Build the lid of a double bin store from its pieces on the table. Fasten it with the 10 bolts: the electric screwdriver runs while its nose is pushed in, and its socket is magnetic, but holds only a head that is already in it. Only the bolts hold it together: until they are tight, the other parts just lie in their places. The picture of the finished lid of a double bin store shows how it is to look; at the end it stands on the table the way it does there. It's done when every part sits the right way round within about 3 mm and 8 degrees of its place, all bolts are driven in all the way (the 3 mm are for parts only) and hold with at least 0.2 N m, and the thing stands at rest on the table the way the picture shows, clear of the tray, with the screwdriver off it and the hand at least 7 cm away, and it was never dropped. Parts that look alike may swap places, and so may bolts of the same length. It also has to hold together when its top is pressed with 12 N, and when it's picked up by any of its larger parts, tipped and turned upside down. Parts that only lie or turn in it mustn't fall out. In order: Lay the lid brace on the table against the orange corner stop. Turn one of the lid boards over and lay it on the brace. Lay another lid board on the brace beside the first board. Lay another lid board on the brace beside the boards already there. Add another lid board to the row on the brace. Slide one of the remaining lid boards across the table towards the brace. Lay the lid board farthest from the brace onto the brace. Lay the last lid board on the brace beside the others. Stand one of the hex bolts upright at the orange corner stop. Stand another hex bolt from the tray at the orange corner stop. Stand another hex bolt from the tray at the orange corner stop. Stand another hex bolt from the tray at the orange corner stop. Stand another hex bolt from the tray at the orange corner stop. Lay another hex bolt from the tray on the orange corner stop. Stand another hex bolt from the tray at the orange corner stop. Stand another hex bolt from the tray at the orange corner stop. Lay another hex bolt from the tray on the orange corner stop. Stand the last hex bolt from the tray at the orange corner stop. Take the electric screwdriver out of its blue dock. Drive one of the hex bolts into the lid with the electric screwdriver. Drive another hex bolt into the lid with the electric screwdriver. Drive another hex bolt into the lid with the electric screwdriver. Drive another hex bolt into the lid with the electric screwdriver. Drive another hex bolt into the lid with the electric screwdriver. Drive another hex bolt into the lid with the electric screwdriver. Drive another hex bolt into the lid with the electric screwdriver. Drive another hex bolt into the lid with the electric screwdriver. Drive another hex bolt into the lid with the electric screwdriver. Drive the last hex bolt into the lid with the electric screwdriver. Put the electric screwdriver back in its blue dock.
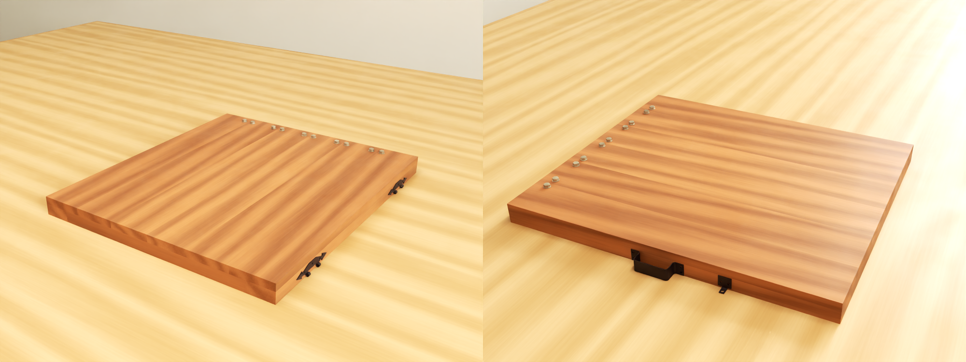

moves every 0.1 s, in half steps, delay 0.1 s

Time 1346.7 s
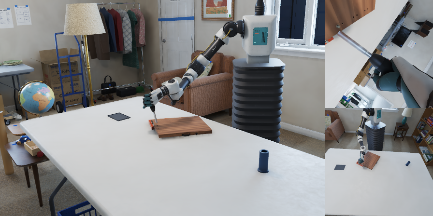C517 R461629708404523515489516402000t535563602i520537568m506536567r491533563l478532558e552593788

R503488544495500518500m500510491l499509489
R505492538495500516500
R504496534495500514500
R504500528497500510500
R501504518498500506500
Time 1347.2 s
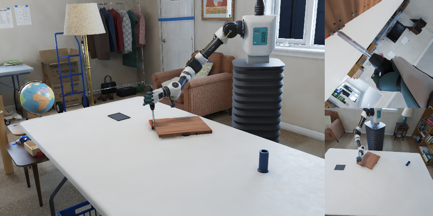C517 R461628717402510514487510401000t535563602i520537568m506536567r491533563l478532558e550590797

R501504512
hold
R502498502
hold
hold
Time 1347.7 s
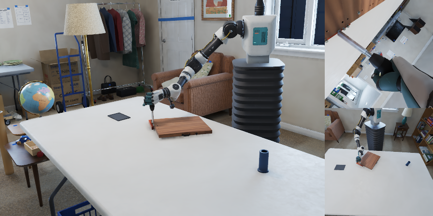C517 R461629719401509514487510401000t535563602i520537568m506536567r491533563l478532558e550590798

Ri501510490
Rl499510490
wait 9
Rm499510492
hold
hold
Rm500509491
hold
hold
Rl499509489
hold
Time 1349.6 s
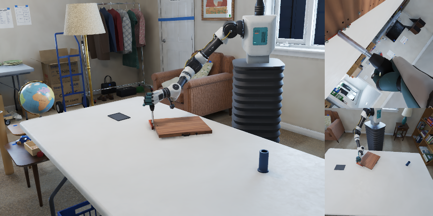C517 R461629718401509514487510401000t535563602i520537568m505537568r491533563l478532559e550590798

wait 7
R502494498
R502492498
R504488500
R504486500i500510490m500509490
R502486500
R502484500
R504484504498500500500
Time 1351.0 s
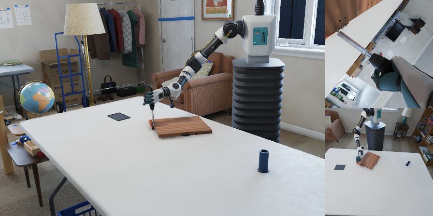C517 R461627718401509514487510401000t535564602i519537568m505537567r491533563l478532559e549589799

R503486516m500509491
R498492528498500500500
R494496536496500500500i501510490
R496502534
R498504530498500500500
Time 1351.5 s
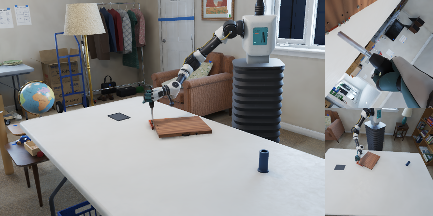C517 R460626724401509514487508401000t535564602i519537568m505537567r491533563l478532559e546585804

R499506522498500500500r498509489
R499506514
R500504506
R502502502i502510491
R502498500
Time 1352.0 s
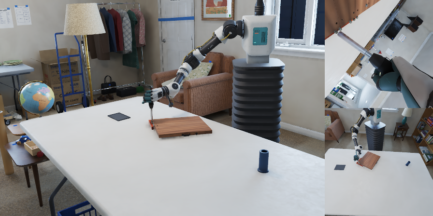C517 R459628728401508514487506401000t535564602i520537568m505537567r490533562l478532559e546584806

hold
hold
Rr499510490
hold
hold
hold
Ri501510490
hold
hold
hold
hold
Rr499510490
hold
hold
hold
hold
Rm500510492
Ri500510490
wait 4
Ri501510490
hold
R502492500m499509491
R502490500
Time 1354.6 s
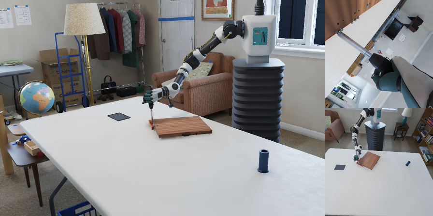C517 R459629728401508514487507401000t535564602i520537568m505537568r491534563l478532559e546584806

R502488500l500510490
R502486500m500509491
R502484500
R504484494i502510490
R507486482l499509490
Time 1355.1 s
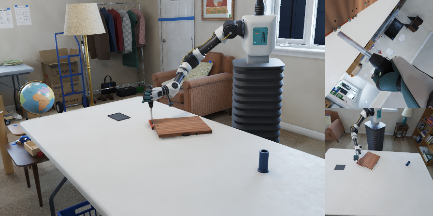C517 R459626728401508514487507401000t535564602i520537568m505537568r491534563l478533559e545583807

R510490465
R511494451
R510496445l499509490
R510500445r499509489
R511502449
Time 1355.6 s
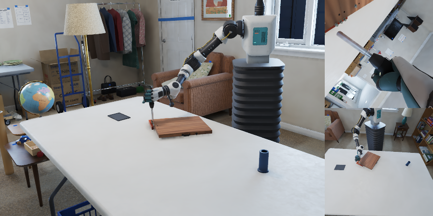C517 R461626719401508514487507401000t535564602i520537568m505537568r491534563l478533558e549590798

R511504459
R510504471
R507506484i501510490
R505504490
R504502496
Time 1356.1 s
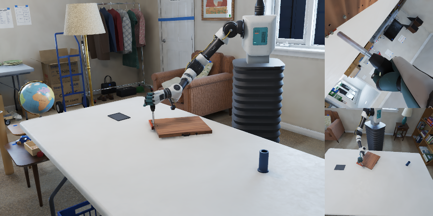C517 R462628711401508514487507401000t535564602i520537568m505537568r491534563l478532558e552594791

hold
hold
hold
R502494500500500498500
hold
Rm501509490
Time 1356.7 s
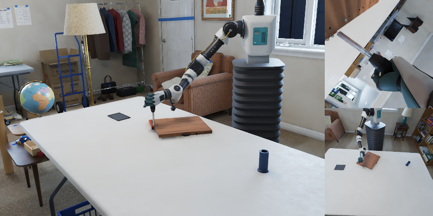C517 R462629710401509514487507401000t535564602i520537568m506537567r491534563l478532558e552594791

hold
hold
Rm500509491
hold
Rl499509491
hold
hold
hold
Ri500510490
hold
Rm499509491
hold
hold
hold
Ri501510490l500510491
hold
hold
Ri502510491m500509491
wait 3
Rl499509491
R504494502
R504492502
R504490502
R504486500
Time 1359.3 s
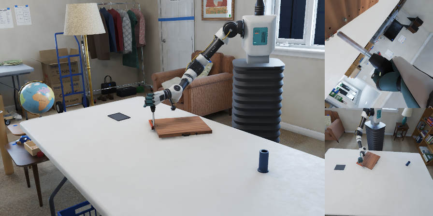C517 R463628710401509514487507401000t535564602i520538568m505537567r491534563l478533558e552593791

R504486500
R502484502m501509491
R501488510
R499492518i501509490
R500500524
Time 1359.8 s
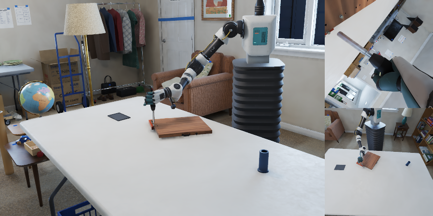C517 R463626711401509514487507401000t535564602i520538568m506537567r491534563l478533558e551592794

R497504522498500500500
R497508518
R499506512m500509492
R500502506
R502498502m499509492
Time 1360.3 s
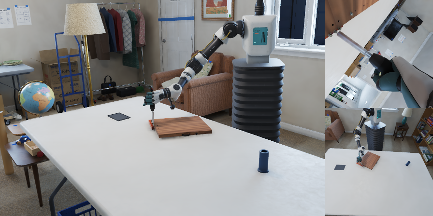C517 R461628716401509514487506401000t535564602i520537568m506537567r491534563l478533558e550591796

Ri501510490
hold
Rm500509491
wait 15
Rr500509490l499509491
hold
hold
hold
hold
hold
hold
R502492498r499509489
R502490498
R504488498i501510491
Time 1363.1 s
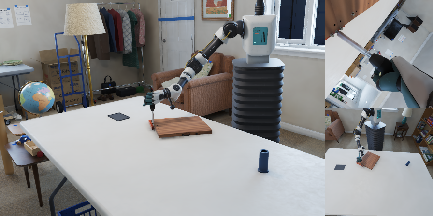C517 R461628716401509514487506401000t535564602i520537568m505537568r491534563l478532558e550591796

R504488500
R504486500
R504488498
R505494492r498509490
R505502486m500509490
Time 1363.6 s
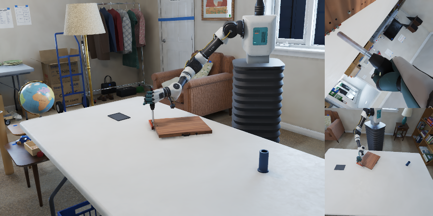C517 R462627715401509514487506401000t535564602i520538568m505537568r491534563l478532558e550591796

R505506486
R503506490
hold
hold
Rr499509490
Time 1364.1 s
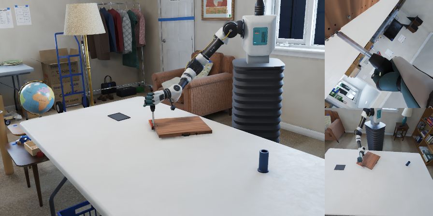C517 R462628713401509514487506401000t535564602i520538568m505537567r490534563l478532558e551592793

Rm500509491
R504496500
hold
Ri501510490
Rr500509490
hold
hold
R502494500
hold
Rl500510491
hold
hold
Rr499509490
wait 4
Rl499509492
Rr498509489
hold
hold
Rl499509491
hold
hold
hold
Rr499509490
hold
Ri501509490
R502492500r500509490
R504490500
R504486500
R502486500
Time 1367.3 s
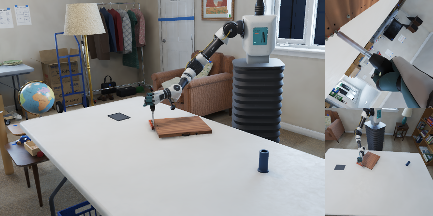C517 R462628713401509514487506401000t535564602i520537568m505537567r491534563l477533559e551592794

R500484502
R501486512
R499488522
R496494532
R495498538l499509490
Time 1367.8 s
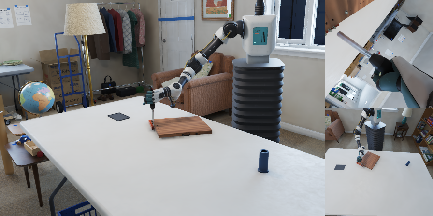C517 R462626716401509514487506401000t535564602i520537568m505537567r491534563l477533559e549590798

R496504536
R498506530
R499506520
R499506512r499509490
R500502504l500510491
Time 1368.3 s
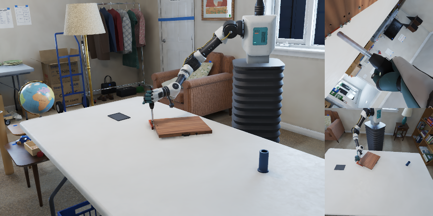C517 R460628724401509514487506401000t535564602i520537568m505537567r491534563l477532558e548587803

Rm500509492
hold
hold
hold
Rr498509489
hold
hold
Ri502510491m500509491
hold
hold
Rr499509490
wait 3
Rl499509492
Ri501509490
hold
hold
Rr500509490
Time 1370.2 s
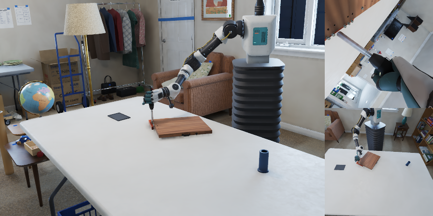C517 R460628724401509514487506401000t535564602i519538568m506537568r491534563l477533559e548587802

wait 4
Ri500510490
Rl499509491
Rr499509489
hold
hold
hold
R502492500
R504490500i502510490
R504488500
R504488500
R502486500r498509490
R500488506
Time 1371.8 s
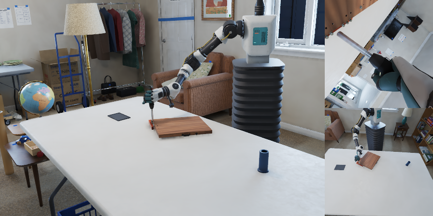C517 R460627724401509514487506401000t535564602i520537568m506537568r491534563l477533559e547586803

R499490520500500500500
R498496530m500509490
R496502532
R498504526
R501506518
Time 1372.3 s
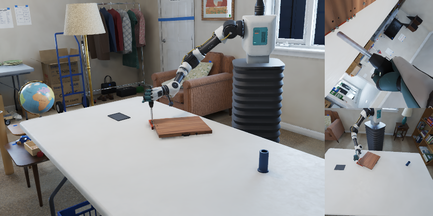C517 R459627730401508514487506401000t535564602i520537568m506537567r490534563l477533558e545582808

R503504508r499509490
R502502502l500509491
hold
Ri501510490
Rr500509489
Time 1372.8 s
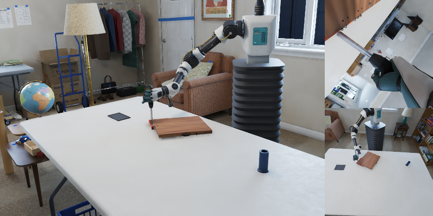C517 R459629731401508514487506401000t535564602i520537568m505537567r490534562l478533558e545582808

hold
hold
hold
hold
Rm499509491r499509490
hold
hold
Rm500509491
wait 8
Rr498509490
hold
hold
hold
Rr499509490
hold
hold
hold
hold
Rm501509492
hold
hold
Rr500509490
Rm500509491
hold
hold
hold
Rr499509490
Rm499509491
hold
hold
hold
hold
hold
hold
Rm500509491
Rr498509490
hold
hold
hold
Rr499509490
Rl499509492
hold
Ri500510491
hold
hold
hold
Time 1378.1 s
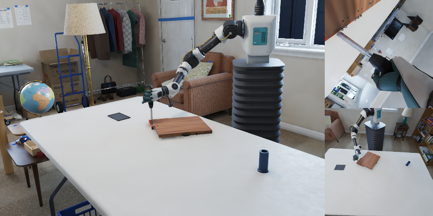C517 R459629731401508514487506401000t535564602i520538568m505537568r491534563l477533559e545583808

hold
Ri501509490r500509489
Ri502509490
Rl499509491
hold
Rm501509490
hold
hold
hold
hold
Rm500509491r499509490l500509491
hold
hold
Rm499509491
hold
hold
hold
hold
Rr498509490
hold
hold
hold
hold
Rm500509491
Rr499509490
hold
hold
hold
hold
Rr500509490
hold
hold
Ri500510490
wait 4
Ri501510490r499509490
hold
hold
Rm501509491
Ri502510490
hold
Rm500509491
hold
hold
Rr498509490
Rl499510492
hold
hold
Rm499509491
hold
Rr499509489
hold
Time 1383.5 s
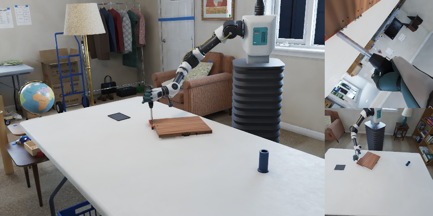C517 R459629731401508514487506401000t535564602i520538568m505537567r491534563l477533558e545583808

hold
Rm500509491
Rr500509489l499509491
hold
hold
hold
hold
hold
hold
Ri501510490
hold
Rr499509490l500509491
hold
hold
hold
Rm501509491
hold
hold
Rm500509491
hold
hold
hold
hold
hold
Rr498509490
Rm499509491
hold
hold
Rr499509490
hold
hold
Rm500509491
hold
hold
hold
Rr500509490
hold
hold
hold
hold
hold
Rl499509492
hold
Rr499509490
hold
hold
hold
hold
hold
Rm501509491
hold
hold
Rm500509491
hold
hold
Rr498509490
hold
hold
hold
hold
Rm499509491r499509490
hold
hold
hold
hold
Rr500509490l500509491
hold
Rm500509491
hold
hold
hold
hold
hold
hold
hold
hold
Rr499509490
hold
hold
Rm501509491
hold
hold
Rl499509492
hold
Rm500509491r498509489
hold
Rm499509491
hold
hold
hold
Rr499509490
hold
hold
hold
Rr500509490
hold
hold
hold
hold
hold
Rm500509491
hold
hold
Rr499509490
hold
hold
hold
hold
Rl500509491
Rm501509491
hold
hold
hold
hold
hold
Rm499509490
Rr498509490
hold
hold
Rm500509491l499509492
hold
Rr499509490
hold
hold
hold
hold
Rr500509490
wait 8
Rr499509490
hold
hold
hold
hold
hold
R506490496
R509486489
R515484481
R522486472498500500500
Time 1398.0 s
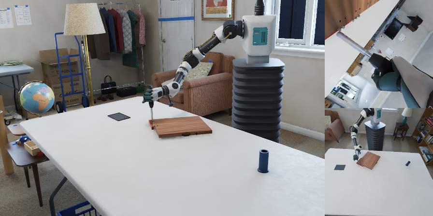C517 R460627730401508514487506401000t535564602i520538568m505537567r491534562l478533558e546583808

R526492468
R528496466r498509490
R524500468
R522502472
R517506481
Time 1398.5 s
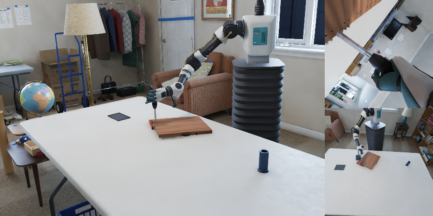C517 R466627722401508514487505401000t535564602i520538568m505537567r490534562l478533558e549588804

R511506487
R508504493r499509490
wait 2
R502496500
Rr500509490
hold
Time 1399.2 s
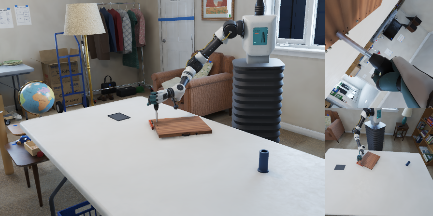C517 R467629721401508514487505401000t535564602i520538568m505537567r491534562l478533558e551591803

hold
hold
Rl500509491
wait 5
Rr499509490
R502496500
hold
R502498500
Rl499509492
R502498500
R502498500
hold
Rr498509490
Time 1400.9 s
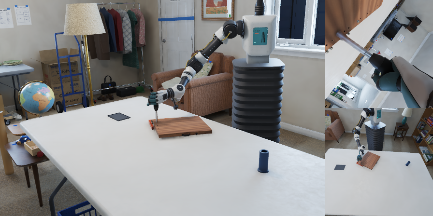C517 R467630721401508514487505401000t535564602i520538568m505537567r491534562l478533558e551591802

R502498500
hold
R504498500
R504498498
hold
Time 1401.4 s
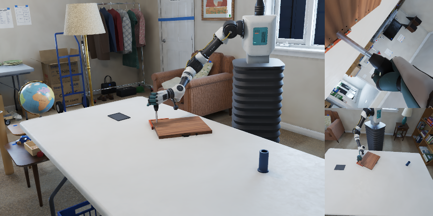C517 R467630721401508514487505401000t535564602i520538568m505537567r490534562l478533558e551591802

R502498500r499509490
Rm500509492
hold
R504498500
Rr500509489
hold
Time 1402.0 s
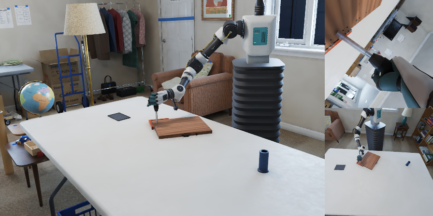C517 R467631721401508514487505401000t535564602i520538568m505537568r490534563l478533558e552591802

Rm500509491
hold
hold
hold
hold
hold
hold
hold
R502496500
hold
Rr499509490
hold
Rm500509490
hold
hold
hold
hold
hold
hold
hold
Rr498509489
hold
hold
hold
hold
Rr499509490
hold
hold
hold
hold
Rr500509490
hold
hold
hold
hold
Rm500509491
hold
hold
hold
hold
hold
Rr499509490
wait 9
Rr498509489
hold
hold
Rm499509491
hold
Rr499509490
hold
hold
Rm500509491
Rr500509490
hold
hold
hold
hold
Rm500509491
hold
Ri502509491
hold
hold
hold
Rr499509489
hold
hold
hold
hold
Ri501510490
Rm501509490
hold
hold
hold
Rm500509491r498509490
hold
hold
Ri501510490
Rm499509491
hold
Rr499509490
hold
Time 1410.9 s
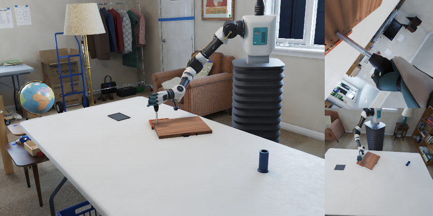C517 R467631721401508514487505401000t535564602i520538568m505537567r491534562l478533558e552591802

Rl500509491
hold
Rr500509489
hold
hold
hold
hold
Rl500510492
Rm500509491
hold
Rl499509492
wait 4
Rr499509489l499509492
hold
Ri500509490
hold
hold
hold
Rm501509490
Ri501509490
hold
hold
hold
Rm500509490
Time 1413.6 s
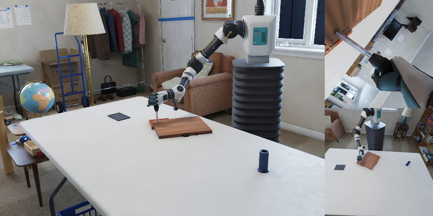C517 R467631721401508514487505401000t535564602i520538568m506537567r490534563l478533558e552591802

Ri502509491r498509490
hold
Rm499509490
Rr499509489
hold
hold
hold
hold
hold
Rr500509489
hold
Ri501510491
hold
hold
Rm500509491
hold
hold
Ri501509490
hold
hold
hold
Rr499508488
Rm501508490
hold
hold
hold
hold
Rm500509490
hold
hold
hold
Rm499509491
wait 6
Rr499509489
hold
hold
hold
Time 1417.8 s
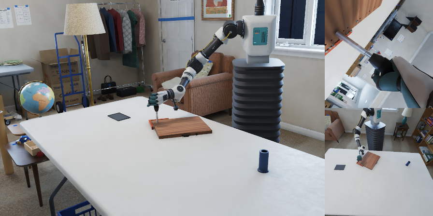C517 R467631721401508514487505401000t535564602i520538568m506537567r490534562l477533558e552591802

hold
Rm500509490
hold
hold
hold
Ri501510491
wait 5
Rm501509491
hold
Rl499509491
hold
hold
Rm500509490
Rl499509492
hold
Rm499509490
hold
Ri501509490
hold
hold
hold
Rl500509493
hold
Rm500509491
Rl500509492
hold
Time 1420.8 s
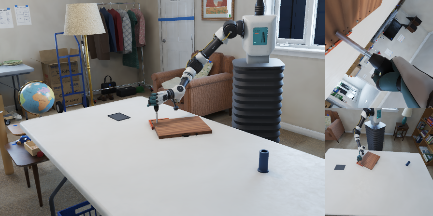C517 R467631721401508514487505401000t535564602i520538568m505537567r490534562l477533558e552591802

hold
hold
hold
hold
hold
Rl499509493
hold
hold
Rr500509489
hold
hold
hold
Rr499509489
hold
hold
hold
Rm501509490
hold
hold
hold
hold
hold
Rm500508490
hold
hold
Rm499509490
Ri502509491
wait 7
Ri501509490
hold
hold
hold
Rm500509491
hold
Rl500509492
hold
hold
hold
Ri501510491
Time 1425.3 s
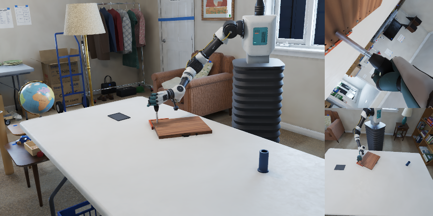C517 R467631721401508514487505401000t535564602i520538568m505537567r491534563l478533558e552591802

Rr499509489
hold
hold
Rm501508490l499509493
hold
hold
hold
Ri501509490
hold
Rm500509490
hold
hold
Rm499509490r499508488
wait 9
Rm500509490
hold
hold
hold
hold
hold
hold
hold
Rm501509490
hold
hold
hold
hold
hold
Rm500509490
hold
hold
hold
Rm499509490
hold
hold
hold
hold
Rr500509489
hold
hold
hold
hold
Rm500509491
hold
hold
hold
hold
Rm501509490
hold
Rr499508488
hold
hold
Rl500509492
Rm500509490
hold
hold
Rm499509490
hold
hold
hold
Rl500509493
hold
hold
Rl499509493
hold
hold
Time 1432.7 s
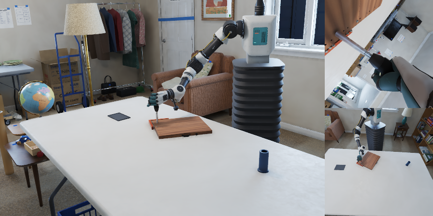C517 R467631721401508514487505401000t535564602i520538568m506537567r491534563l477533558e552591802

hold
Rm500509490
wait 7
Rm501509490
hold
hold
hold
Ri502510491
Rm500509490r499509489
hold
hold
hold
Rm499509490
Ri501509491
hold
hold
hold
hold
hold
Ri501509490
hold
hold
Rm500509490
R502492500
R502490500
R502486500
R500486500
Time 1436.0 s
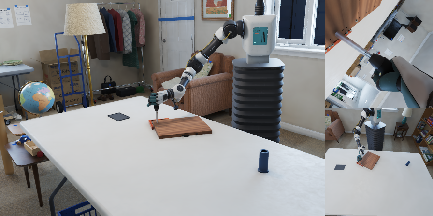C517 R467630721401508514487505401000t535564602i520538568m505537567r490534563l477533558e551591802

R494484506
R487482515m501509490
R480482523
R476488528
R476492526
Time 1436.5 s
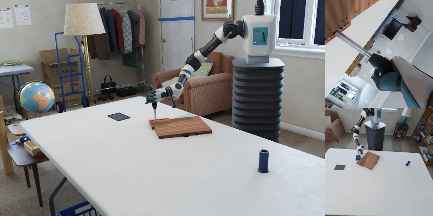C517 R463627725401508513487505401000t535564602i520538568m506537567r490534563l477533558e548586805

R481498523
R487500515
R495504510m500509490r500508488
R498502502
hold
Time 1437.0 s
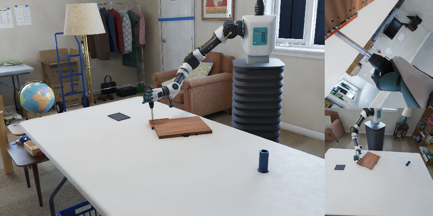C517 R459629729401508513487505401000t535564602i520538568m506537567r491534562l477533558e546584806

Rm499509490
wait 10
Rm500509490
Rr499508488
hold
hold
hold
hold
hold
Rm501509491
hold
hold
hold
hold
R500496498
R498500496
R498504496m500508490
R502506498
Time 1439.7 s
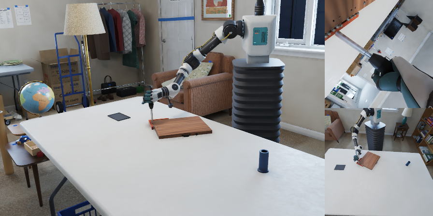C517 R459629728401508514487505401000t535564602i520538568m506537567r491534562l477533558e547585805

R504506500
R504504500m499509490
hold
hold
hold
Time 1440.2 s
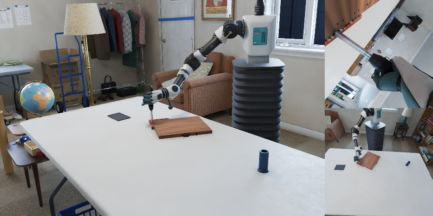C517 R459631728401508514487505401000t535564602i520538568m505537567r490534562l477533558e547586804

Rr499509489l500510494
hold
hold
hold
hold
